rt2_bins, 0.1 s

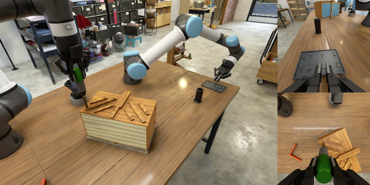R 315 -92 344, 0 1 -100, 0 100 1, 31. L 561 795 43, -11 -84 -53, -99 13 0, 10. Camera 854 -306 619, -58 58 -57, 72 70 -3

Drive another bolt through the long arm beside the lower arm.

0 127 128 127 128 128 128 192 128 128 128 128 128 128 224
